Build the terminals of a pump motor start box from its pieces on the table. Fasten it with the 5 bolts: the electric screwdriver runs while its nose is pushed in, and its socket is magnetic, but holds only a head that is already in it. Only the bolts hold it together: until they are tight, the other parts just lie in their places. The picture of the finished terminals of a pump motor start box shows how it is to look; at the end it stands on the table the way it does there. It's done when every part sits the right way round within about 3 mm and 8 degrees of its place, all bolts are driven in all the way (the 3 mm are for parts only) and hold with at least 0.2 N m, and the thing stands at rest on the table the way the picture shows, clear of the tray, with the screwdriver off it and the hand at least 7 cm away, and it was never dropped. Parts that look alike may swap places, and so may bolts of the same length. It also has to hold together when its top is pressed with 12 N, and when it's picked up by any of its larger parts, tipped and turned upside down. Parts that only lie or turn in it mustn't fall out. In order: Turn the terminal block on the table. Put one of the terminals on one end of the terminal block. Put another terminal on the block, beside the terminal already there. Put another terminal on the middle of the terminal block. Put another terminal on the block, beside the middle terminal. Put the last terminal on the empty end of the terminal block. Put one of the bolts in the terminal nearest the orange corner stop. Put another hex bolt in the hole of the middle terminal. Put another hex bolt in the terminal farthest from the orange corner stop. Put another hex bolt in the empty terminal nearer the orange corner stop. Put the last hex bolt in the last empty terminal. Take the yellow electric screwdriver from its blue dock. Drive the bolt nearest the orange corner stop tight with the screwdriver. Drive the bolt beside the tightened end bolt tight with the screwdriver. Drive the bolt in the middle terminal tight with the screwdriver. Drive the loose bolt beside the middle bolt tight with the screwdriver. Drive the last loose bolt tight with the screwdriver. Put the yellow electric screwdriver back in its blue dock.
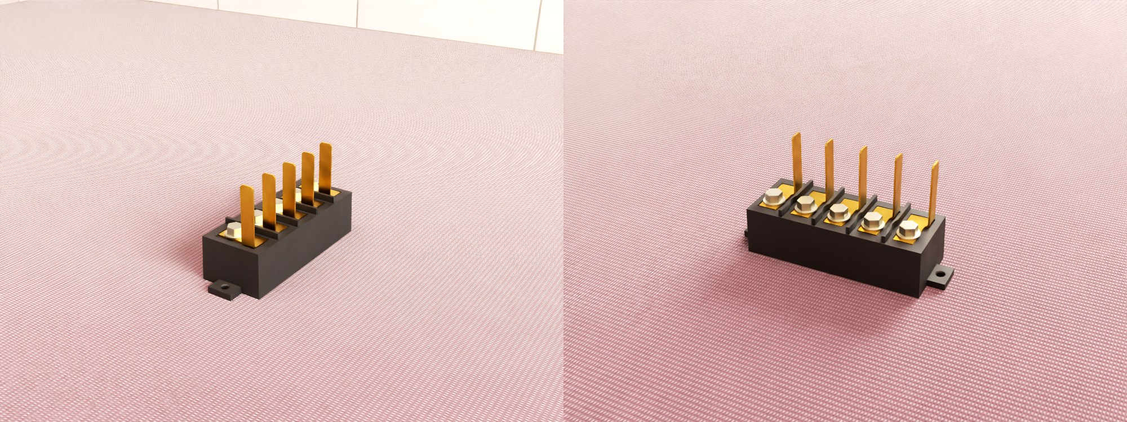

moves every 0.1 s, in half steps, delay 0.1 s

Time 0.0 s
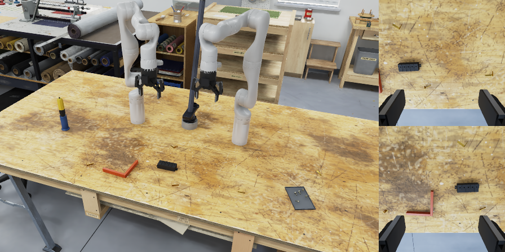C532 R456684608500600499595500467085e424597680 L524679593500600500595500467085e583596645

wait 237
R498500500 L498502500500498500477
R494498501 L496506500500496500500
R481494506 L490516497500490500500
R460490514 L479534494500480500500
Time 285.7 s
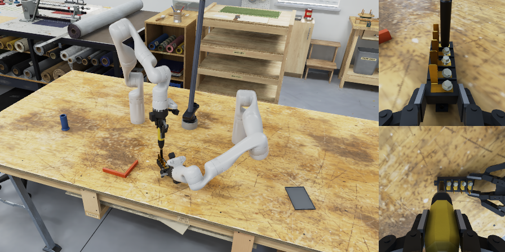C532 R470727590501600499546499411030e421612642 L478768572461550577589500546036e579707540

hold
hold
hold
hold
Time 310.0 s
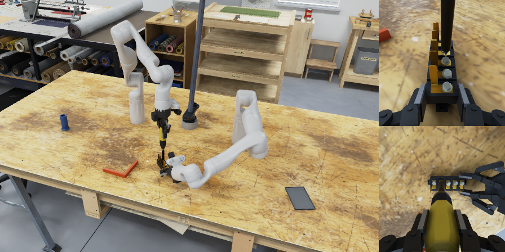C532 R472724586501600500545499411030e422614640 L477768572462552576589500545036e578705540

R500512502
R500512500
R500514502
hold
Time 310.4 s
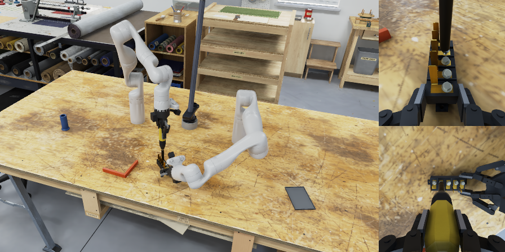C532 R472725586500600499545499411030e423614639 L477768572462552576589500545036e578705540

R498510500
hold
hold
hold
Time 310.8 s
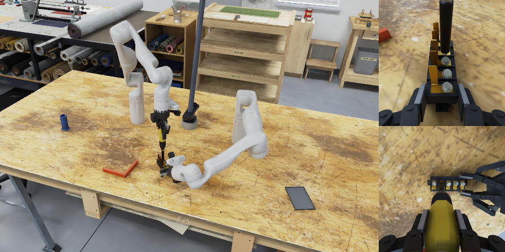C532 R472725586500600500545499411030e422614639 L477768572462552576589500545036e578705540

hold
R500510500
R498510502
hold
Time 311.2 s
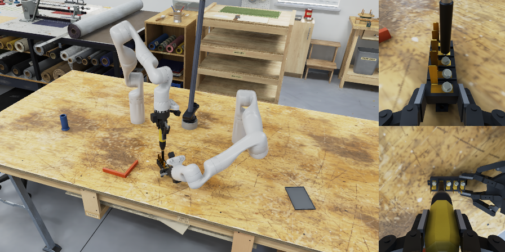C532 R472726586500600500545500411030e422614639 L477768572462552576589500545036e578705540

hold
R500510500
hold
hold
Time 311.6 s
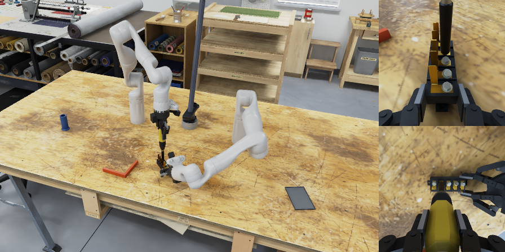C532 R472726586501600499545499411030e422614639 L477768572462552576589500545036e578705540

hold
R500510500
hold
R500510502
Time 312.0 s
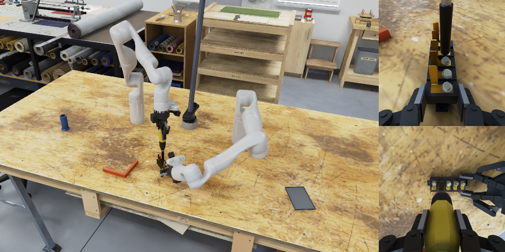C532 R472726586501600499545499411030e422614639 L477768572462552576589500545036e578705540

hold
hold
hold
hold
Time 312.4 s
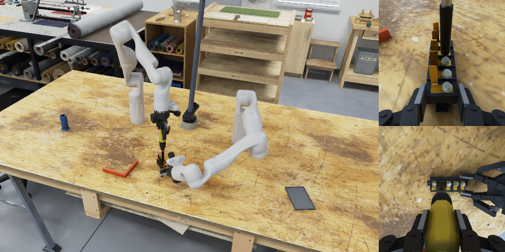C532 R472726586501600499545499411030e422614639 L477768572462552576589500545036e578705540

hold
R500508500
hold
hold
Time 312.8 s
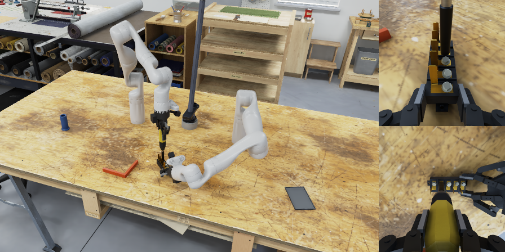C532 R472726586500600499546499411031e423614639 L477768572462552576589500545036e578705540

hold
hold
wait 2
R500506500
R500504500
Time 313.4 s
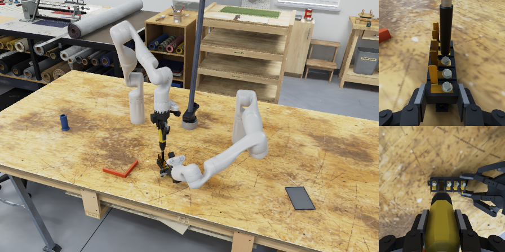C532 R472726586500600499545499411031e422614639 L477768572462552576589500545036e578705540

R500498498
R500492498
R500486498
R502480500
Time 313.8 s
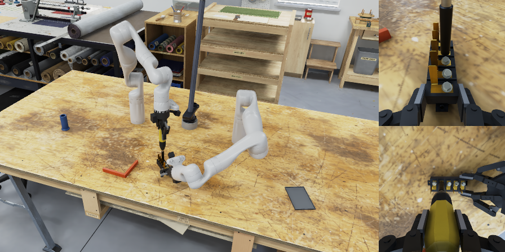C532 R472726586501600500545499411031e422614639 L477768572462552576589500545036e578705540

R502474500
R500478500
R498486500
R500490500
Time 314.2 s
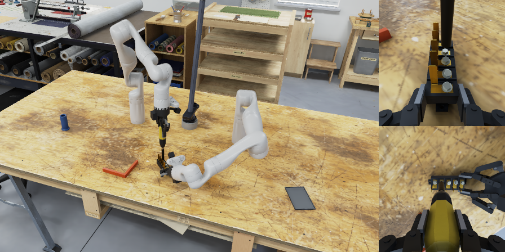C532 R472721586501600499545499411031e422613641 L477768572461552576589500545036e578705540

R500496500
hold
hold
hold
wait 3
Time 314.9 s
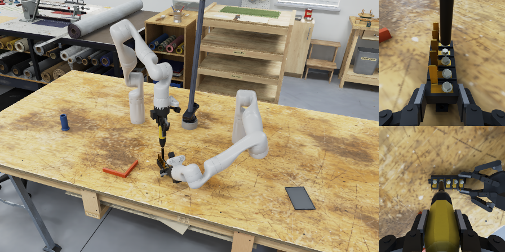C532 R472721586501600500545499411031e422613641 L477768572462552576589500545036e578705540

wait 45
R502498498
R505500492
R507502487
R508502483
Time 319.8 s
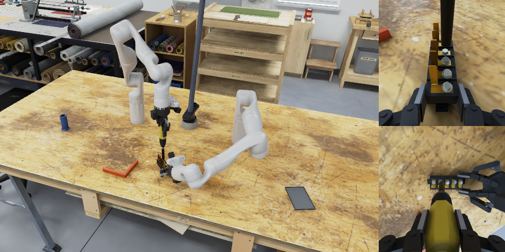C532 R472721585500600500545500411031e423614640 L477768571461552576589500545036e578705540

R510502481
R508504485
R505504490
R502502496
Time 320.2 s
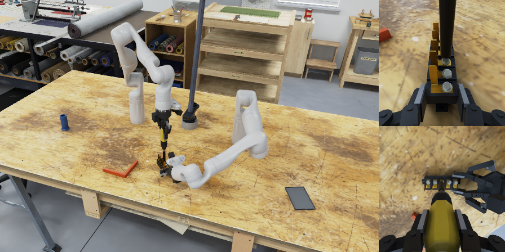C532 R474722581501600500545499411031e424616637 L477768571461552576589500545036e578705540

R502506500
R500508500
R500508502
R498504502
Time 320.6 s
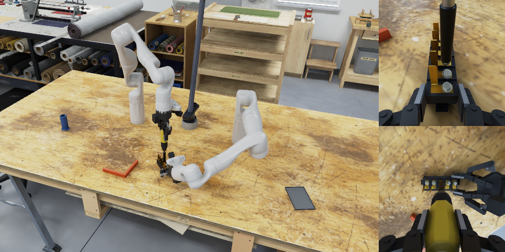C532 R474724581500600500545499411031e424616636 L477768571461552576589500545036e578705540

R498504502
R498504500
R500506502
R500508502
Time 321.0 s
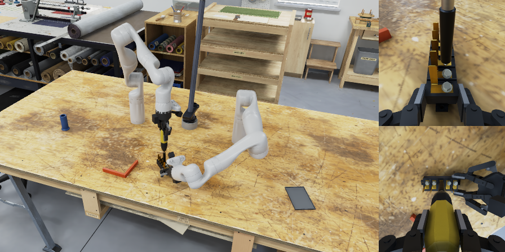C532 R474724582501600499545499411031e424616636 L477768571461552576589500545036e578705540

R500510502
R500510500
R500512500
R500512500
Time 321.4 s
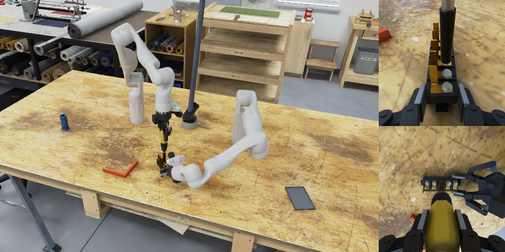C532 R474725582500600500545500411031e424617636 L477768571461552576589500545036e578705540

hold
hold
R498510500
hold
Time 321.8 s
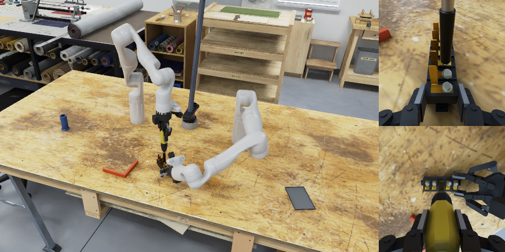C532 R474725582500600500545500411031e424617636 L477768571461552576589500545036e578705540

hold
R498510500
hold
R498510502
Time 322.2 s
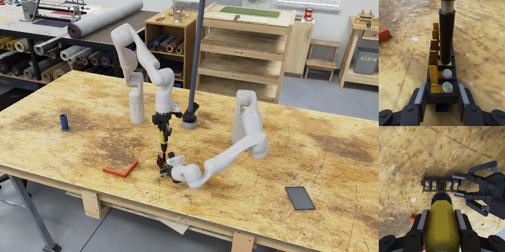C532 R474726582500600500545500411031e424617635 L477768571462552576589500545036e578705540

R498510502
hold
R498510500
hold
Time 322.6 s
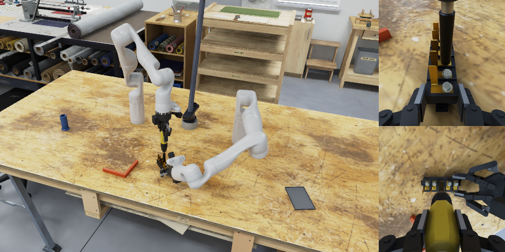C532 R474726582501600500545499411031e424617636 L477768571462552576589500545036e578705540

R500510502
R500510502
hold
R498510502
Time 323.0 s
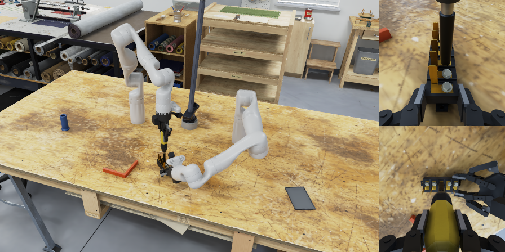C532 R474726582500600499545499411031e424617636 L477768571462552576589500545036e578705540

hold
hold
hold
hold
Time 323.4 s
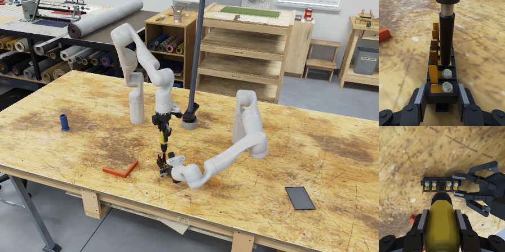C532 R474726582501600499545499411031e424617636 L477768571462552576589500545036e578705540

hold
hold
hold
hold
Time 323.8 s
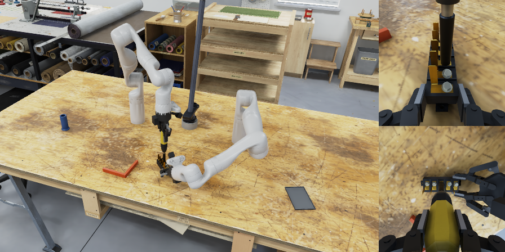C532 R474726582501600499546499411031e424617636 L477768571462552576589500545036e578705540

hold
hold
hold
R500506500
R500502500
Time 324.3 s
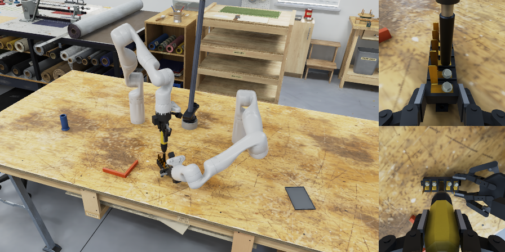C532 R474726582501600499545499411031e424617636 L477768571462552576589500545036e578705540

R500496500
R500490502
R500484502
R500476500
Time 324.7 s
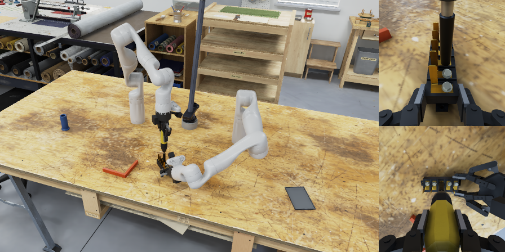C532 R474725582501600499545499411031e424616637 L477768571462552576589500545036e578705540

R500478500
R500486500
R500490498
hold
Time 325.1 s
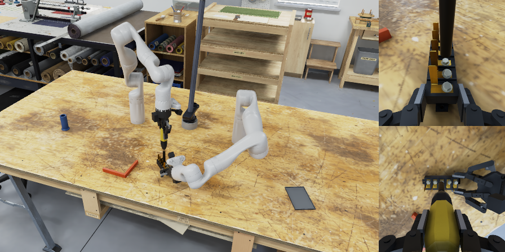C532 R474722582501600500545499411031e424615637 L477768571461552576589500545036e578705540

R500496500
hold
hold
hold
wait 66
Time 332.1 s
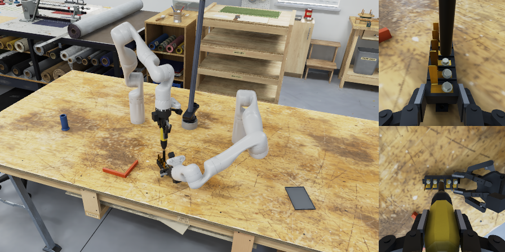C532 R474721582501600500545499411031e424615637 L477768571461552576589500545036e578705540

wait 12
R502498498
R505498494502500502500
R511500487506500505500
R518502478507500509500
R523504472509500511500
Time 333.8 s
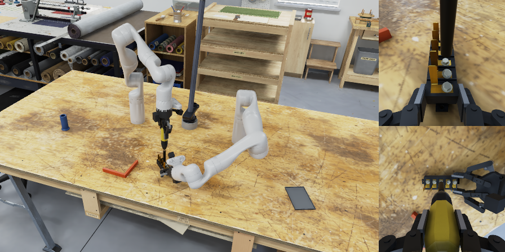C532 R475721580498600502545503411031e428619633 L477768571461552576589500545036e578705540

R527504471511500513500 L502514500
R527504471511500513500
R527504473509500511500 L502512500
R520502478505500509500
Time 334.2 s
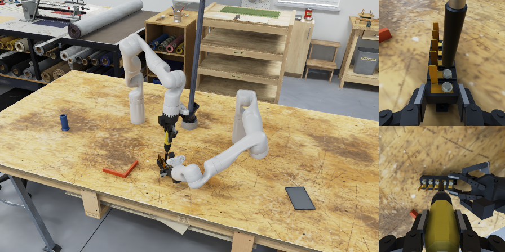C532 R481722574490599510544514411031e439630622 L477768571461552576589500545036e578705540

R511502489503500506500
R504504496
hold
R500504500
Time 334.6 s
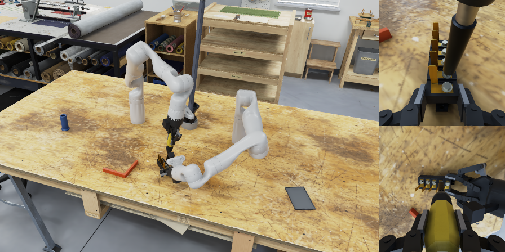C532 R483723572486598512544517412031e443633620 L477768571461552576589500545036e578705540

R498504502
R498504502
R498504500
R498502502
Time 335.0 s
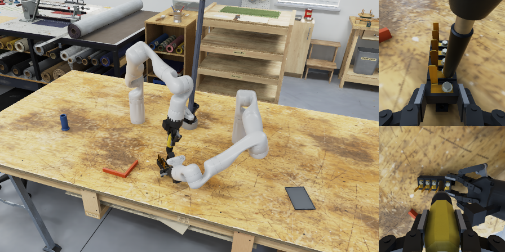C532 R483724572486598512544517412031e442633620 L477768571461552576589500545036e578705540

R493500505498500498500
R489496509495500493500
R483494512493500489500
R480494516489500487500
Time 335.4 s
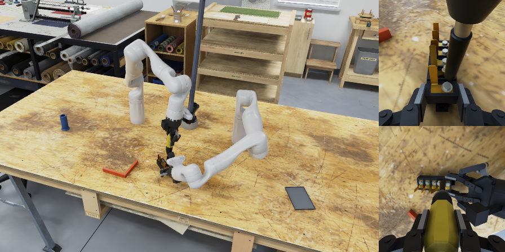C532 R481725573489599509545513411030e437628624 L477768571461552576589500545036e578705540

R478494520488500485500
R480494520489500487500
R482496514493500491500
R489498507497500494500
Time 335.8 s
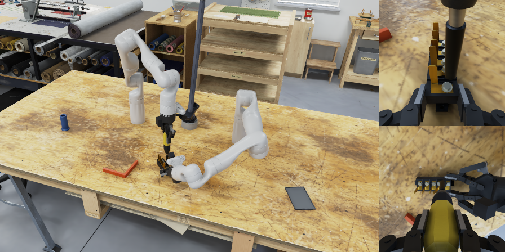C532 R477724577500600500545501411030e427619632 L477768571461552576589500545036e578705540

R496502502
R498506500
R500508500
R498508502
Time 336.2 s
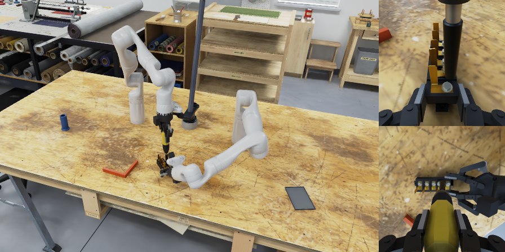C532 R476724577502600499545498411030e425619633 L477768571461552576589500545036e578705540

R498510502
hold
R498510504
hold
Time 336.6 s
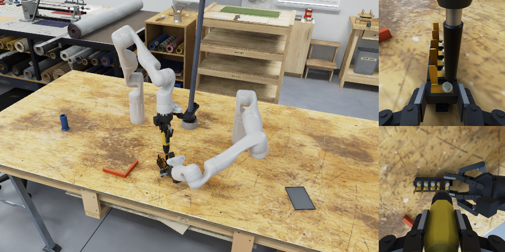C532 R476725577502600498545498411030e425618634 L477768571461552576589500545036e578705540

R498510504
hold
R498512504
hold
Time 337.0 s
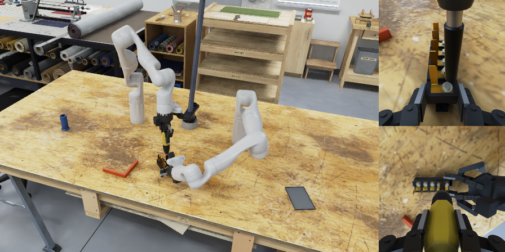C532 R476725577502600498545497411030e425618633 L477768571461552576589500545036e578705540

R496512504
hold
hold
hold
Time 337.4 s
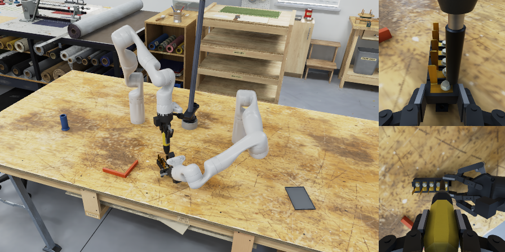C532 R477725577503600498545497411030e425619633 L477768571461552576589500545036e578705540

R496512502
hold
hold
hold
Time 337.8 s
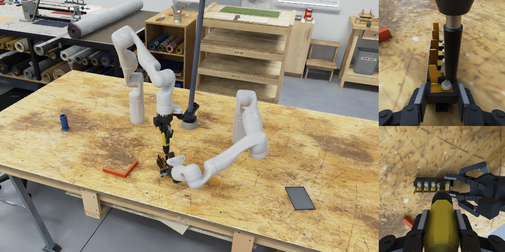C532 R476726577502600499545498411030e425619633 L477768571461552576589500545036e578705540

hold
hold
hold
hold
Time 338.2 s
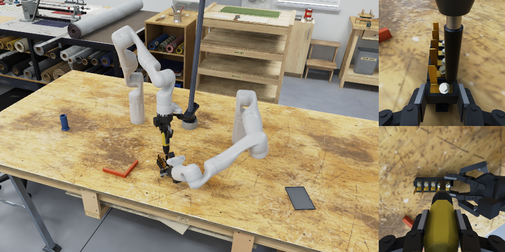C532 R476726577502600499545498411031e425619633 L477768571461552576589500545036e578705540

hold
R498510502
hold
hold
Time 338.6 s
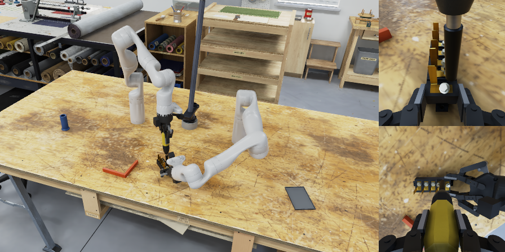C532 R476726577502600499545498411030e425619633 L477768571461552576589500545036e578705540

hold
hold
hold
hold
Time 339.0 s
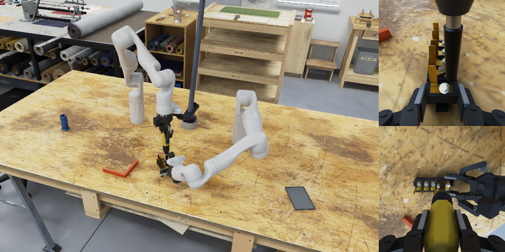C532 R476726577502600499545498411030e425619633 L477768571461552576589500545036e578705540

hold
hold
R500510502
hold
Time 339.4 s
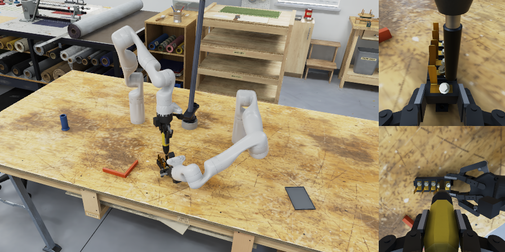C532 R476726577502600499545498411030e425619633 L477768571461552576589500545036e578705540

hold
hold
hold
hold
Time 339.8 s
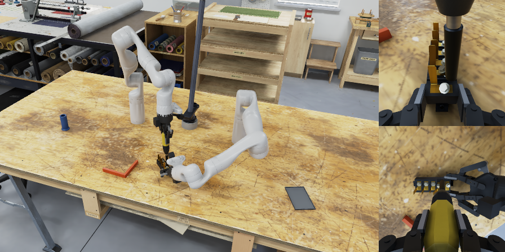C532 R476726577502600499545498411030e425619633 L477768571461552576589500545036e578705540

hold
hold
R498510502
hold
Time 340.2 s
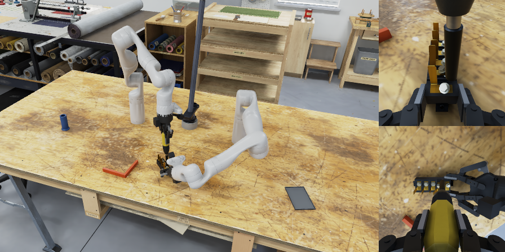C532 R476726577502600499545498411030e425619633 L477768571461552576589500545036e578705540

hold
hold
hold
hold
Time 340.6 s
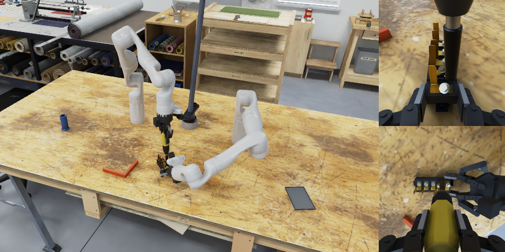C532 R476726577502600499545498411030e425619633 L477768571461552576589500545036e578705540

hold
hold
R498512504
hold
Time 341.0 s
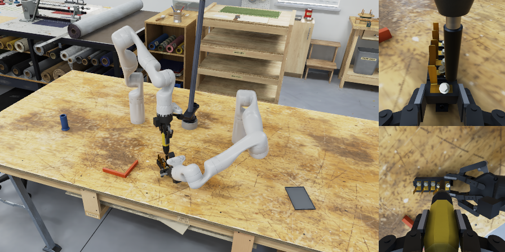C532 R476726577502600499545498411030e425619633 L477768571461552576589500545036e578705540

hold
R500512502
hold
hold
